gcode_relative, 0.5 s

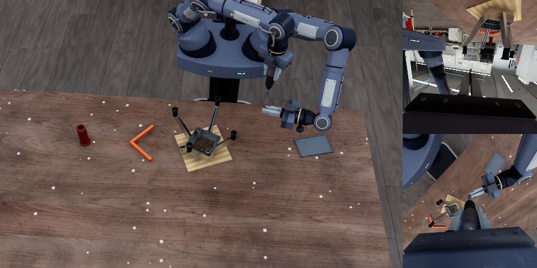R 436 149 432, 0 0 -100, 59 81 0, 31. L 444 154 239, -25 -96 -9, 97 -25 0, 4. Base. Camera 1623 -54 1661, -59 -2 -81, -7 100 2

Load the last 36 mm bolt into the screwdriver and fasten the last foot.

T1 G91 G1 X6.7 Y-2.4 Z-15.8 A-0.3 B-0.2 C-2.0 S0.0
T2 G91 G1 X-0.1 Y-0.5 Z1.2 A0.0 B0.0 C0.0 S0.0
